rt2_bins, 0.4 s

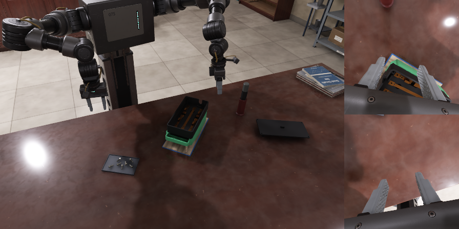R 450 -298 182, 0 0 -100, -34 -94 0, 50. L 641 259 206, 14 4 -99, 83 -55 10, 60. Base. Camera 1432 -485 922, -66 39 -64, 51 86 0

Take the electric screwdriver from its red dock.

0 128 128 128 128 128 128 139 132 185 143 144 126 46 116 128 128 128
